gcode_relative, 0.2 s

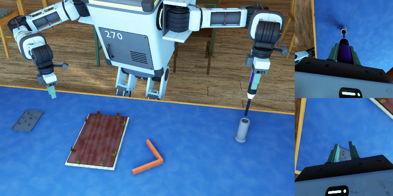R 402 -232 121, 0 1 -100, 51 86 0, 31. L 213 622 296, 0 0 -100, 96 27 0, 32. Base. Camera 1200 628 878, -74 -34 -59, -42 91 0

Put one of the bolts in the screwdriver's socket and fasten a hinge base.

T1 G91 G1 X13.6 Y-15.1 Z-4.2 A0.0 B0.0 C-5.0 S9.9
T2 G91 G1 X9.9 Y-24.7 Z0.1 A-1.3 B-0.1 C-4.4 S0.1
